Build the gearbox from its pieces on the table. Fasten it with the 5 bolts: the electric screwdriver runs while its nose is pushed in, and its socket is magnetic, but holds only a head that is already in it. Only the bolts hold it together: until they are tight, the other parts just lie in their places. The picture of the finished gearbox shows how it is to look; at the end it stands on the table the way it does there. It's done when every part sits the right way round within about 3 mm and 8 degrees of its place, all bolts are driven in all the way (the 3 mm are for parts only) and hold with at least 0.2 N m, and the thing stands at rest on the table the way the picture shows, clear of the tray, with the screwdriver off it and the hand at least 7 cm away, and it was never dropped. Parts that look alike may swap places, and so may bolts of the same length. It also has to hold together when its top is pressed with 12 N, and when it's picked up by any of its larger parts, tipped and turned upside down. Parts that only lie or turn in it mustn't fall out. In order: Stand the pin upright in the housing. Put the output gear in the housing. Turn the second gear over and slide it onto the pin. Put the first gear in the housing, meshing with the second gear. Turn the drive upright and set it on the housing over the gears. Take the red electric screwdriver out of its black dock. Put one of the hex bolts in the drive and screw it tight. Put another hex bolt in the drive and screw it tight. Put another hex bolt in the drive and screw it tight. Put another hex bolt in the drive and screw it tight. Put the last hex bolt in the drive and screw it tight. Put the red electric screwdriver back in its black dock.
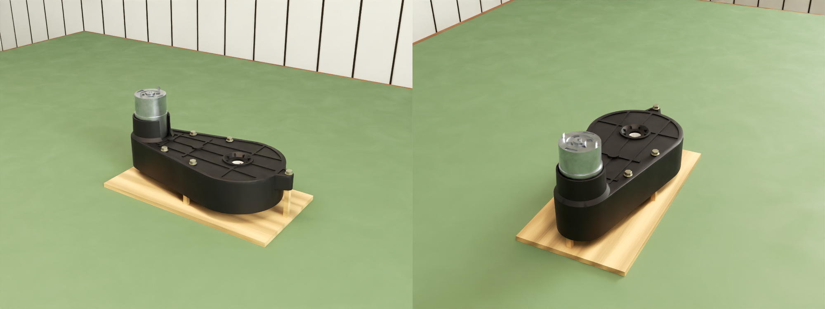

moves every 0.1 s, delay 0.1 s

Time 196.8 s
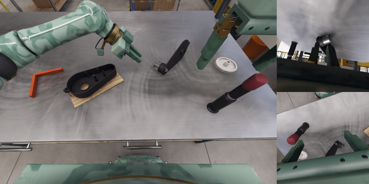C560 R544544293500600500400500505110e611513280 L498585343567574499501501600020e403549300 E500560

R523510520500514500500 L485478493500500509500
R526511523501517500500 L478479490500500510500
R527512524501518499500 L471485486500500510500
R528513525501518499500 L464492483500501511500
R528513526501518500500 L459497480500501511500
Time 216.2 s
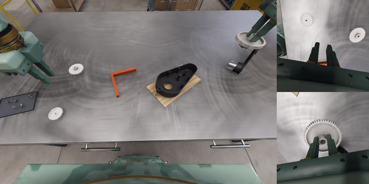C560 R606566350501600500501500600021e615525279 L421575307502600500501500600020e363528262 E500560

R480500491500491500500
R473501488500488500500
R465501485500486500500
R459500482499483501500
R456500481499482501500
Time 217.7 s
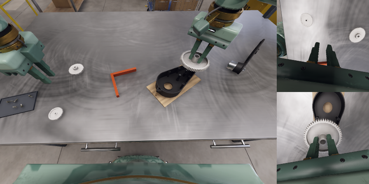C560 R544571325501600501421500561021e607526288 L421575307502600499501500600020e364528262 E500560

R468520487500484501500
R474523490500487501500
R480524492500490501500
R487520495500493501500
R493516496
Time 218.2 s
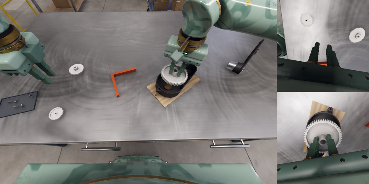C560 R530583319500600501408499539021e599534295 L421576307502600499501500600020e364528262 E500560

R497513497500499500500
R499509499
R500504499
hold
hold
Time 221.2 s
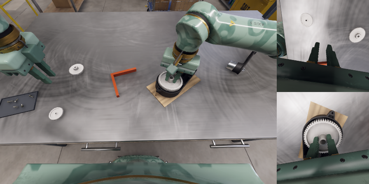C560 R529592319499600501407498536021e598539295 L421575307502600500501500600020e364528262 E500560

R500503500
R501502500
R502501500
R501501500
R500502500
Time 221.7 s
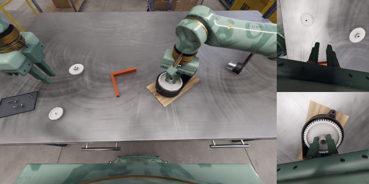C560 R529593319499600501407498536021e599540295 L421575307502600500501500600020e364528262 E500560

R500502500
R500502499
R500503499
R500503499
R500503499
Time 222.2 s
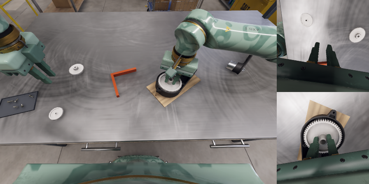C560 R529595319499600501407498536021e598541295 L421575307502600500501500600020e364528262 E500560

R500504499
R500505499
R500505499
R500504500500502500500
R500504500500504500500
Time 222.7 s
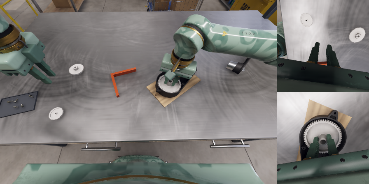C560 R529598319499600502407498537021e598542295 L421575307502600500501500600020e364528262 E500560

R500504499500504500500
R500503499500503500500
hold
hold
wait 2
R500502499500500500515
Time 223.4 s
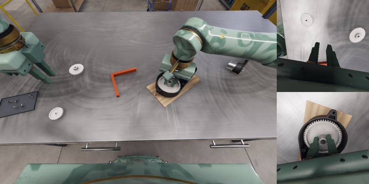C560 R529599319499600502409498541021e598544295 L421576307502600500501500600020e364528262 E500560

hold
hold
hold
R500498499
R500495500
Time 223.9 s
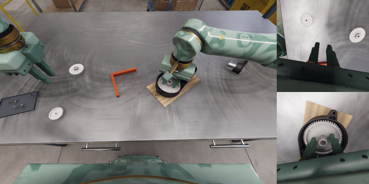C560 R529600319499600501409498541036e598544295 L421575307502600500501500600020e364528262 E500560

R501491500
R501487499
R500484499
R500483500
R500483501
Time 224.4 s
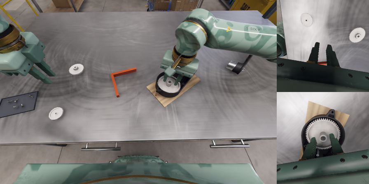C560 R530594319499600502409498541036e599541295 L421575307502600500501500600020e364528262 E500560

R500487500
R500491500
hold
R500498500
hold
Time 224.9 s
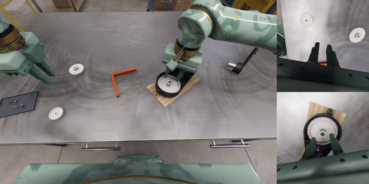C560 R530589319499600501409498541036e599537295 L421575307502600500501500600020e364528262 E500560

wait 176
R500499499 L500500500500500500524
R502497498500502500500 L499502506500499500500
R505494498500505500500 L498505513500497500500
R508490498500508500500 L497508521500495500500
R510486497500510500500 L496510528500494500500
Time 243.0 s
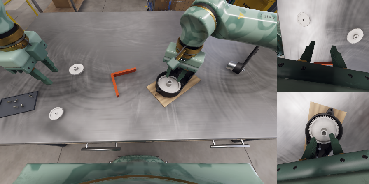C560 R531587319499600502411498546036e599537294 L420577311502600499498501600044e364528264 E500560

R513483495499513500500 L495513534500493500500
R516482494499515500500 L494516540501491500500
R518482494500517499500e513496491 L494517543501490500500
R519484493499517499500 L495518543501491500500
R521488494499517500500 L495519539501492501500
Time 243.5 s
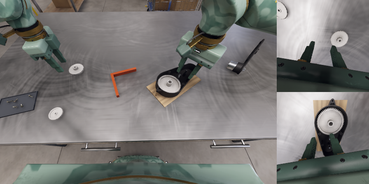C560 R539577315500600501427499569036e606533290 L417585332503600499483502598044e370531274 E500560

R523491493500517500500 L495519533501493501500
R525495492500517499500 L496518524501494500500
R526497492499517499500 L497516516502496500500
R527499493499517500500 L498513509
R528500493499517500500 L500509504501499500500
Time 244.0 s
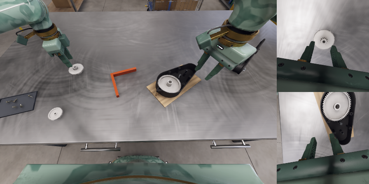C560 R553574311500600500453500588036e615532280 L415595346502600499472501596044e378536283 E500560

R527500492500517499500 L500505501
R525500493500516499500
R522500493500514500500
R519500494500512500500
R514499495500509499500
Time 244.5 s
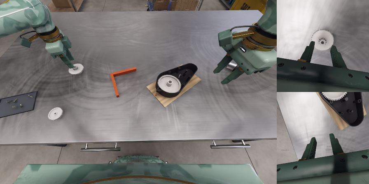C560 R566574308500600500482500598036e624533268 L415597347502600500472501596044e378538284 E500560

R510499497499507499500
R505499498
R502499499500501500500
hold
hold
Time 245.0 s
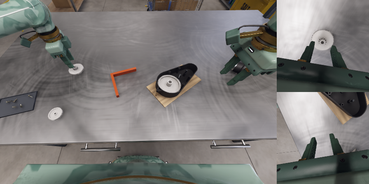C560 R570574307501600500490501600036e626533264 L415597347502600500472501596044e378538284 E500560

R500500499
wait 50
L500500500500501500500
L500502499500504500500
L500506499500507500500
L500510499500508500500
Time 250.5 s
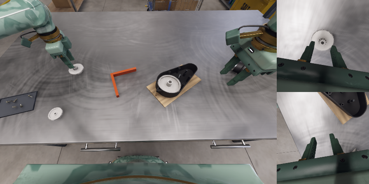C560 R570574307501600500490501600036e626533264 L415598347502600500476501597044e378538284 E500560

L500513499500508500500
L501513499500506500500
L501513499500504500500
L500509499
L500506499
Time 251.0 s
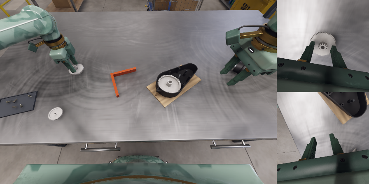C560 R570574307501600500490501600036e626533264 L415605347502600499487501599044e378542284 E500560

hold
L500500499
L500499499501500500460
L500499499501500500460
L500500500500500500476
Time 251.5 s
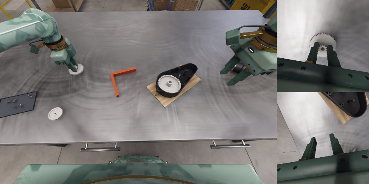C560 R570574307501600500490501600036e626533264 L415606347502600500487500599023e378543284 E500560

hold
hold
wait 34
R500500500500500500490
R497499500500500502500 L500497499
R493498500500500505500 L499494499
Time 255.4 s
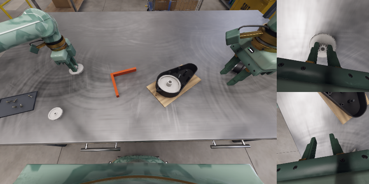C560 R570574307501600500490501600026e626533264 L415606347502600500487500599023e378543284 E500560

R490497499500500508500 L502489498500500498500
R486497499500500511500 L507485496500500496500
R482496499500500514500 L513484493500500493500
R479495499500500516500 L519483490500500490500e494492494
R477494498500500518500 L525482487500500486500
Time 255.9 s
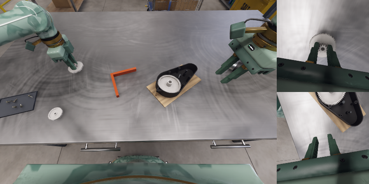C560 R563573307484599499490499600026e627535262 L418600345508600500487501599023e377541282 E500560

R476494498500500519500 L530482484500500483500
R476495498500500519500 L533484483500500482500
R477495498500500519500 L534485483500500481500
R477494498500500519500 L535484483500500480500
R476493498500500519500 L535483483500500480500
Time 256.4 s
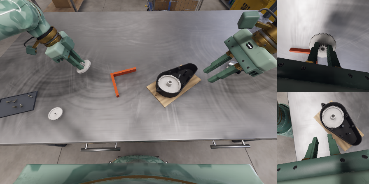C560 R551570306452588499491496600026e628539258 L435591337537593501487504599023e372540277 E500560

R476493498500500519500 L534483482500500481500
R477493498500500519500 L534483481500500481500
R477492498500500519500 L533483481500500480500
R477492498500500519500 L533483481500501480500
R477493498500500519500 L533483482500501480500
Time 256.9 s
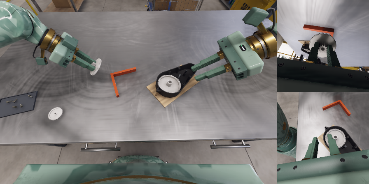C560 R538566305424566499493494600026e629543255 L453581327567574501489508599023e369544271 E500560

R478492498500500519500 L534482483500500480500
R478492498500500519500 L533482483500500480500e499509495
R478492499500500519500 L532482482500500481500
R479492499500500519500 L531481482500500481500
R480492498500500519500 L531481482501500480500
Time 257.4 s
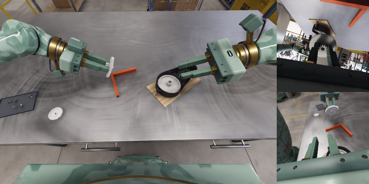C560 R525563305406535498495492600026e628550255 L471572318589546501493511599023e368549269 E500560

R479492498500500517500 L531482483501500480500
R478493499500500515500 L530482483500500481500
R479494499500500512500 L527483484500500483500
R481496499500500509500 L524485486500500485500
R484497498500500505500 L519488488500500488500
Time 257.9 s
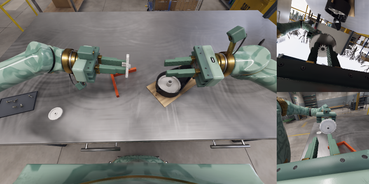C560 R514559304400506498498491600026e623562259 L488562309599513502497512599023e371560269 E500560

R488498499500500502500 L514491492501500491500
R493498499500500501500 L508494495501500495500
hold
R499500499
hold
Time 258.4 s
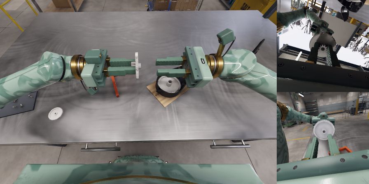C560 R508558304400501498498491600026e620566262 L494558305600499502498512599023e375567270 E500560

hold
hold
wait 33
R499499499498500500500 L500499499501500500500
R498499500495500500500 L500499499504500500500
R495499501491500500500 L500499499508499500500e500500500
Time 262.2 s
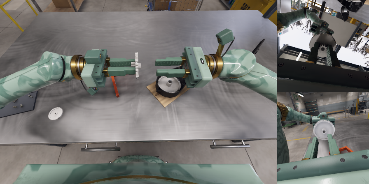C560 R508558304400501498498494600026e620566262 L494558305600499502498510599023e375567270 E500560

R493499501487500499500 L501499499511499500500
R492499500485500499500 L500499499513500500500
R491499500484500499500e498492509 L500499499514500500500
R490500501484501498500 L500499500515499500500
R490500501483501498500 L500499500514499500500
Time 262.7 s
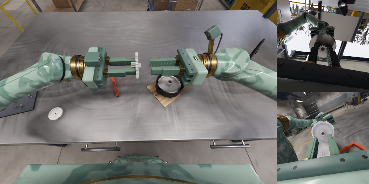C560 R503558305400502498498520598026e618564266 L494558305600499502497487599023e376569269 E500560

R490500500484500499500 L500499499512500500500
R490499499487500499500 L501499499509500500500
R490499499491500499500 L501499500506500500500e500499501
R491499499495500500500 L500500499503500500500
R492500499497500500500
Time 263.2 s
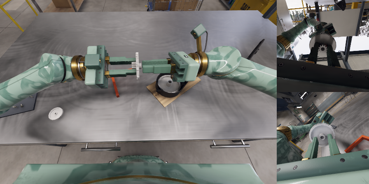C560 R498558305400503497499543590026e616562272 L494558305600498503497469595023e377571269 E500560

R493500499
R495499500 L500499500
hold
hold
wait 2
R500500499500500500474
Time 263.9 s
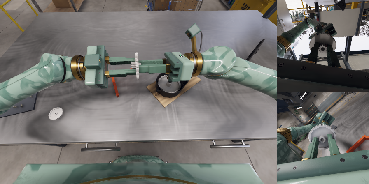C560 R495558305400503497499545589026e614562274 L494558305600498503497469595023e376571268 E500560

hold
hold
hold
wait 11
L500499499500500500521
hold
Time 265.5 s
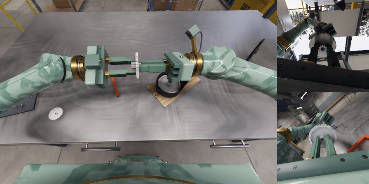C560 R495558305400503497499545589015e614562274 L494558306600499503497469595023e376571268 E500560

hold
hold
R501499499 L498500499
R503499500 L493499499
R505499500 L488499499
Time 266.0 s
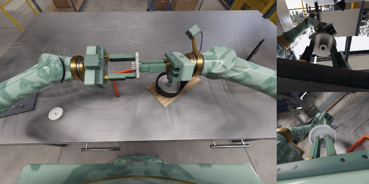C560 R495558305400503497499545589015e614562274 L493558305600498503497470595044e376571268 E500560

R507498500500501499500 L483501499501500501500
R510496501500501496500 L480502500501500503500
R512493502499501493500 L477502500500500506500
R512490503498501491500 L475503500500500509500
R512487504498502488500 L475505500500500512500
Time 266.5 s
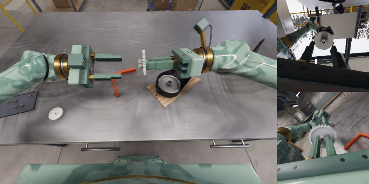C560 R501556306401511499504546589015e618556272 L483558305600505503499469595044e370567261 E500560

R512484505498503485500 L476507501499501515500
R511482507498503483500 L477508501499501517500
R512483508497503482500 L477508501500500518500
R513484509497504482500 L478508500500500518500
R515487509498505482500 L478507500499500518500
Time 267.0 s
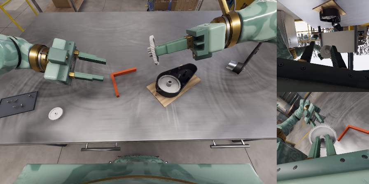C560 R507547310408539503523547586015e620536273 L470563306594534502508471595044e363554257 E500560

R518491509498505482500 L477507501499500518500
R520495511498504482500 L476507501500500518500
R522499513498504483500 L476507500500501518500
R522502513498505483500e495479502 L475506500499500518500
R522506512498505482500 L475506501499500519500e500488504
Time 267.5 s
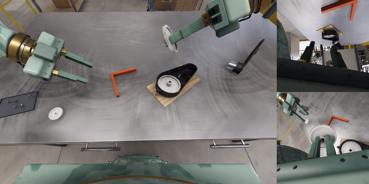C560 R518544316426567508544539581015e619523274 L457567306577564502518476595044e362546256 E500560

R520510511498505482500e492483504 L476506501500500519500
R518514507499505482500 L476505500500501518500
R515521506499506482500 L475507500499501518500
R511524507499506482500 L474506502499500518500
R510525505499505483500 L475505501499500518500
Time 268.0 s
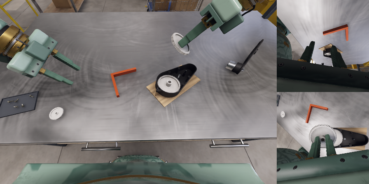C560 R528553322454588512564523574015e615515277 L442572307551586500525485596044e362541259 E500560

R510524502499505483500 L475504500500500519500
R511525502499506482500 L475504501500500519500
R511525504500506482500 L475504501499500518500
R511524505500506483500 L477503500499500516500
R511524504500506483500 L480502499499501515500
